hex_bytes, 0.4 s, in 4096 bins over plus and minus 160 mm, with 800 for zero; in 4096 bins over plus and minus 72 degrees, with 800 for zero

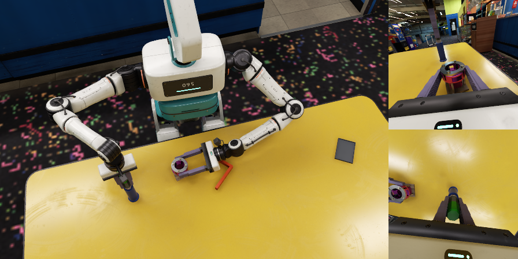R -332 1230 550, 0 100 -1, -93 0 -37, 28. L -127 1323 665, -95 22 -22, -22 0 98, 72. Base. Camera 1379, -4 84 54, 100 5 0

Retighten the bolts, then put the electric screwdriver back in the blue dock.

8088008227FC7FF800DC78008018008068037FF7C8800800800
